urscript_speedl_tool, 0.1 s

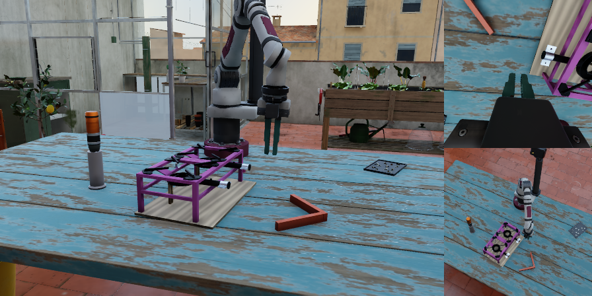R 134 248 985, -2 100 9, -97 -4 25, 10. Camera 364, 0 24 97, 100 -1 0

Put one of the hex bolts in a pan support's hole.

speedl(in_tool([-0.119, -0.208, 0.042, -0.15, -0.25, -0.30]), a=5)
rq_move(223)
